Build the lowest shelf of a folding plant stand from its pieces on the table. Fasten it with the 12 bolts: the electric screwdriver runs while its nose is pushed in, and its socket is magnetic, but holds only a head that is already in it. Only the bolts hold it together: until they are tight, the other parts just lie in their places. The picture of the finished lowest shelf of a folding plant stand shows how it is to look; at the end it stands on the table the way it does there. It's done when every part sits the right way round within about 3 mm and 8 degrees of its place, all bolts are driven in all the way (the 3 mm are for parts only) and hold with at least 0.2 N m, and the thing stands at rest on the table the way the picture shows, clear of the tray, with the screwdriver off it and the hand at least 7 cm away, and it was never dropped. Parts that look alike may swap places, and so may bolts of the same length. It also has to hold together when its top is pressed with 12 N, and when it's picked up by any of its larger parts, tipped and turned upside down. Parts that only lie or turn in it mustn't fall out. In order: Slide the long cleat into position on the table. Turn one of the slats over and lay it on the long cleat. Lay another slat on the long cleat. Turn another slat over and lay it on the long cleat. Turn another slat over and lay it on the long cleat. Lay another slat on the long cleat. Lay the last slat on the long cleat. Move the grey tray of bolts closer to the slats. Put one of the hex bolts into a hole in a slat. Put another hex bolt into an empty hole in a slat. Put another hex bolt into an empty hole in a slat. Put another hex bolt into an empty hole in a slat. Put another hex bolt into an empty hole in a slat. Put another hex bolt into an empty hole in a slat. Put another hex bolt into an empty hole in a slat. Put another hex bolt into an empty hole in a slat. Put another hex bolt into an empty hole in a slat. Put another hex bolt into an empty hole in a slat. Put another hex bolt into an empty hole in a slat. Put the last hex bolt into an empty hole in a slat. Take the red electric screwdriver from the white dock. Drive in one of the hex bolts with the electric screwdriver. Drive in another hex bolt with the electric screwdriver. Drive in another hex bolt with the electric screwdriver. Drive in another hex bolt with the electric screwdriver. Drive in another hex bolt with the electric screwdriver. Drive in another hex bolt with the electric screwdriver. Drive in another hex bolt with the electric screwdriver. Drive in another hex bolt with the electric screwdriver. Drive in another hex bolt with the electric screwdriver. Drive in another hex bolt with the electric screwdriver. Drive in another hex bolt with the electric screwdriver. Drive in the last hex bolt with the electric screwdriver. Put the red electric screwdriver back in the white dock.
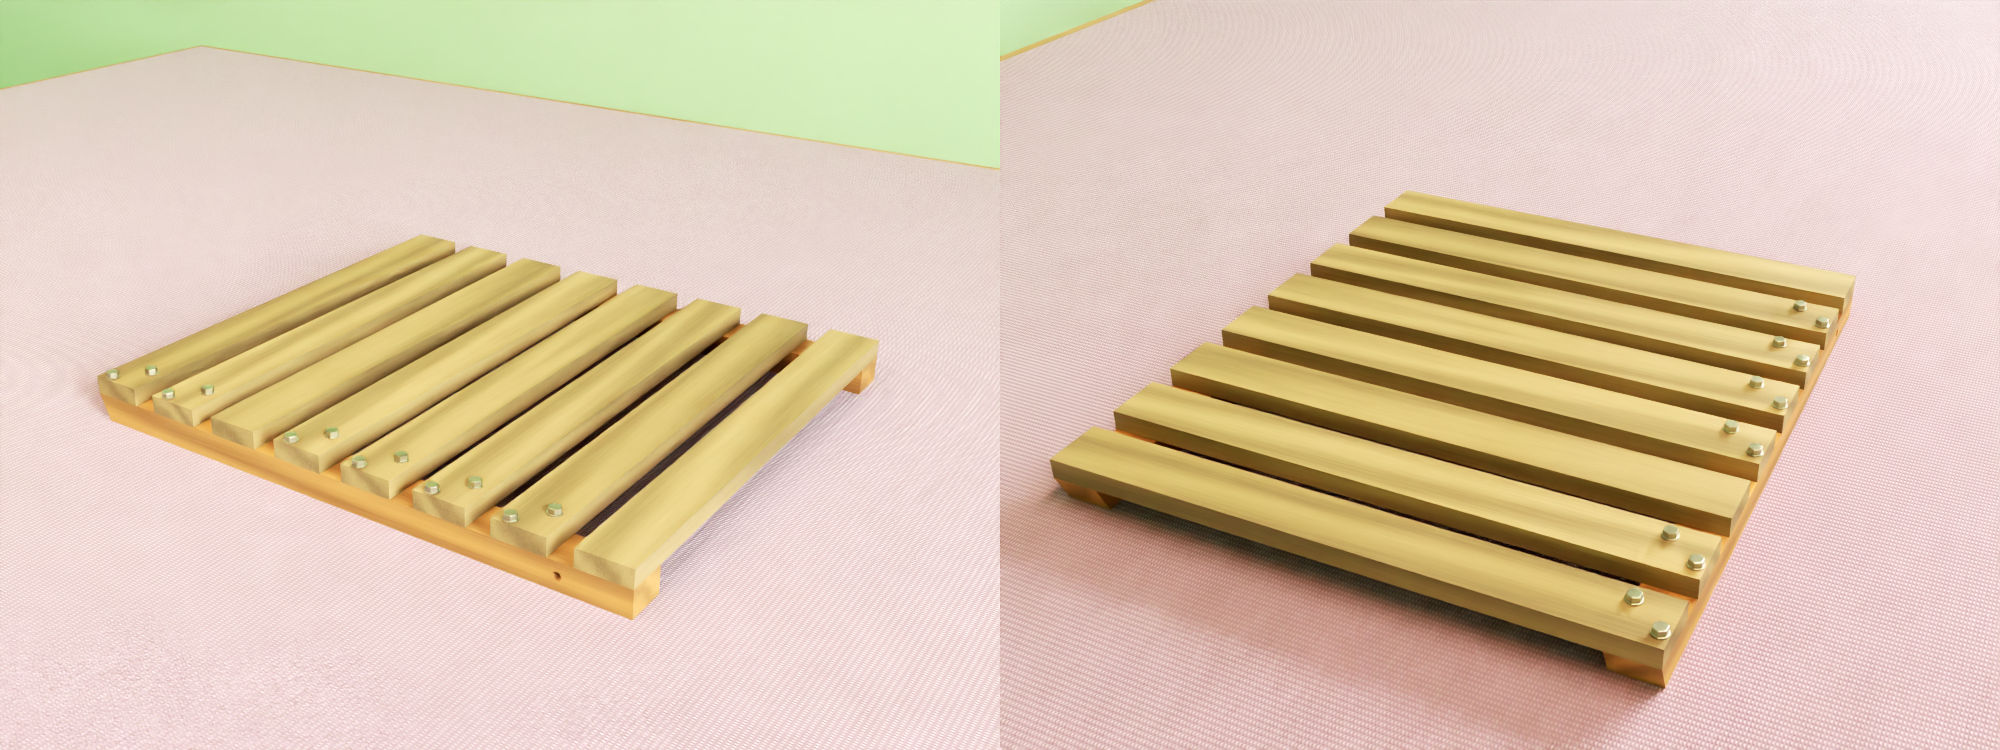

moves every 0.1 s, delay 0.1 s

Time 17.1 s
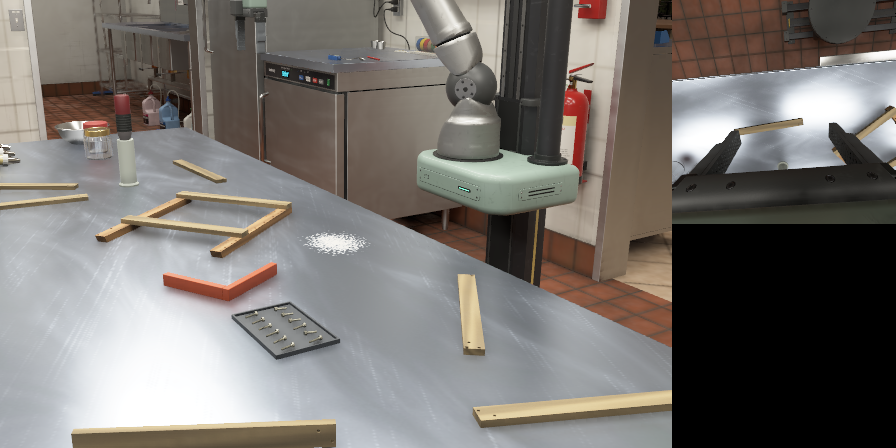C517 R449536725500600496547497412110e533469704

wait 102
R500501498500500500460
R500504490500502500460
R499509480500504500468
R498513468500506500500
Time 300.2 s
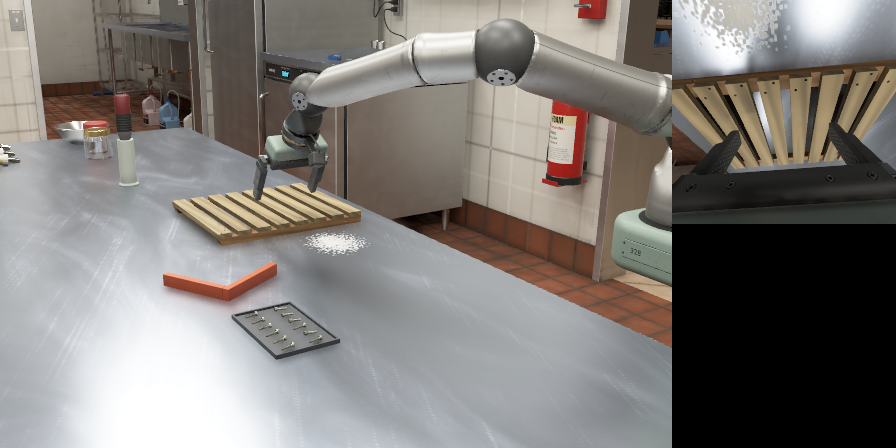C517 R471597604472588539413494451110e562522541

R503503448495500497500
R502503448494500497500
R502502447494500496500e506501479
R502502445495500496500
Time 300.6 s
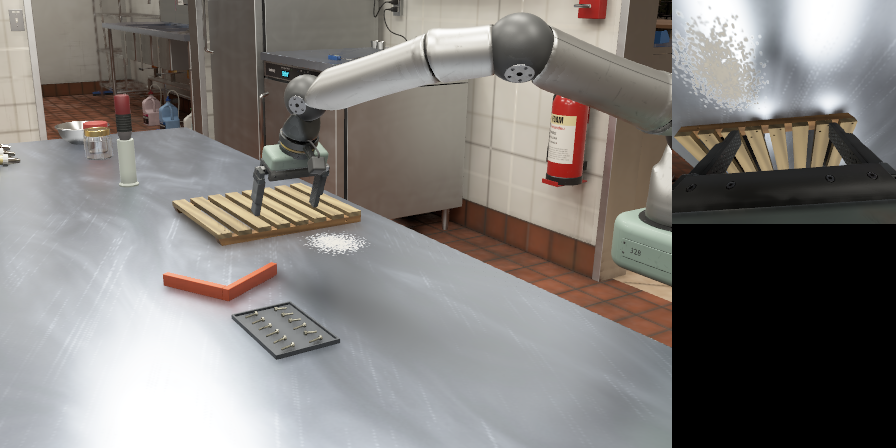C517 R473598581477592531413495451110e566519531

R503503446495500497500
R503503448494500497500
R503502447494500496500
R503503446494500496500
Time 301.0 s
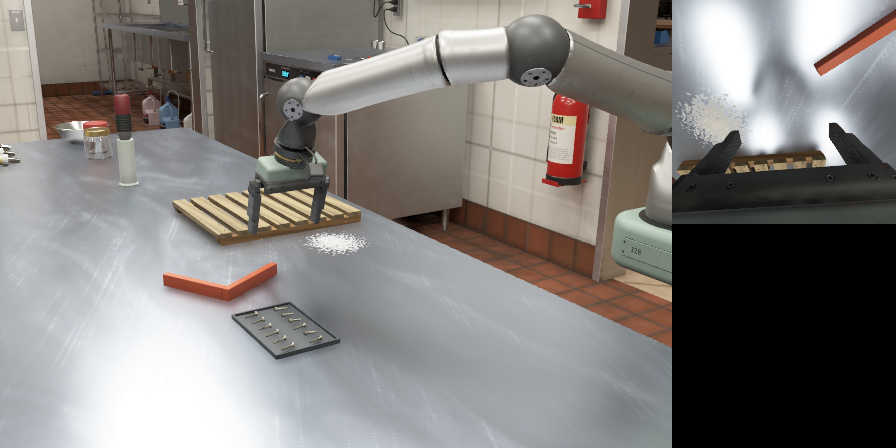C517 R474599557482595524413495452110e569520522

R503503447494500497500
R503503448495500497500
R503502449495500497500e503509488
R503502447494500497500
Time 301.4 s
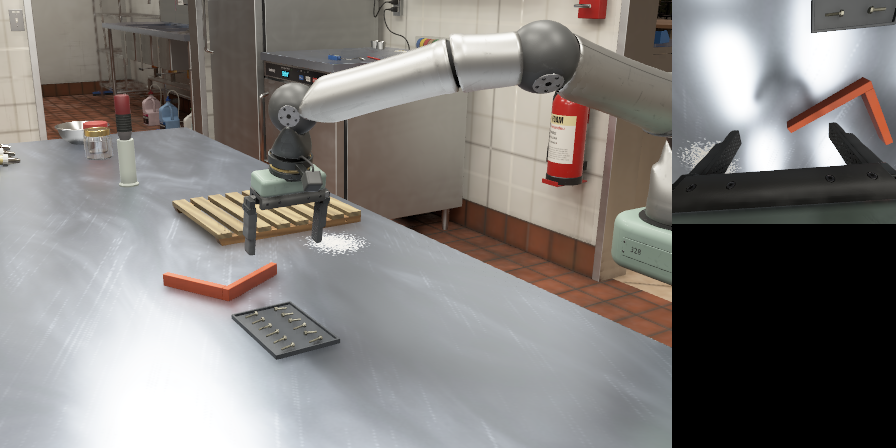C517 R475600533487598516412496452110e571521517

R503502447494500497500
R503502447494500497500
R502502447494500497500
R501502449495500497500
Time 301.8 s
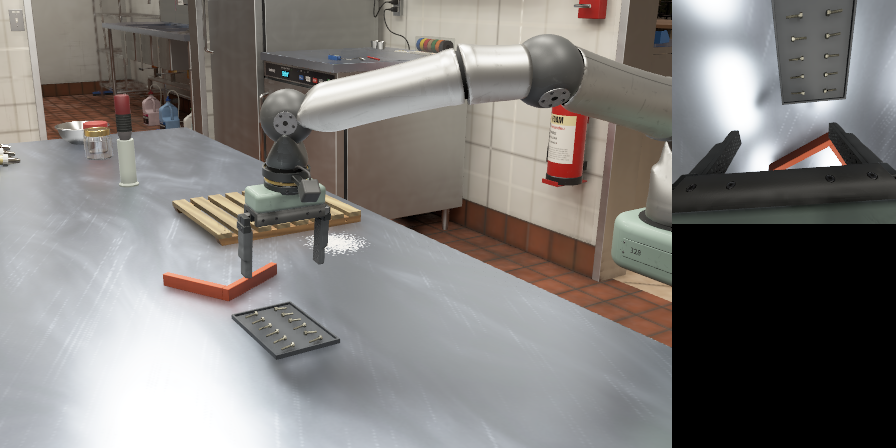C517 R477600509491599507412496452110e571526513

R501503454495500497500
R501503462496499497500
R501502473497499498500
R501502484
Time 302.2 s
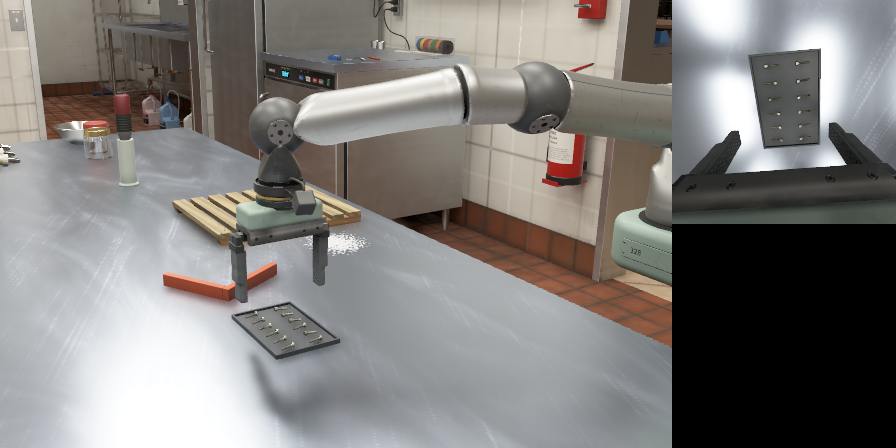C517 R477601492495600502412497452110e568535514

hold
R500500499499500500500
hold
hold
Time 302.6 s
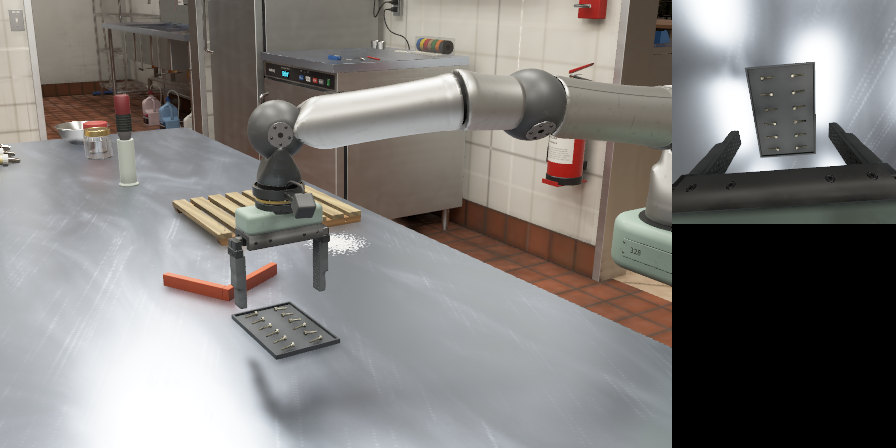C517 R478601488496600500412496452110e567538515

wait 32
R500503499
R501511497
R501518495
R502519495
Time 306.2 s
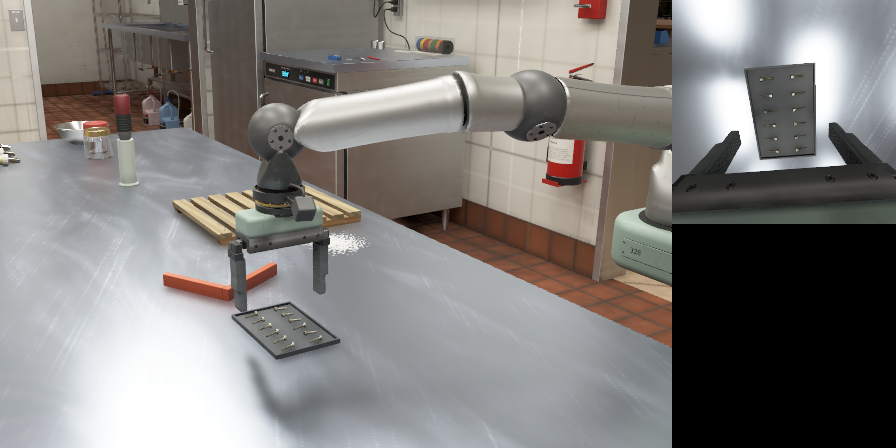C517 R478602488496600500412496452110e567538514

R502517496
R501512497
R500509499
R500507501
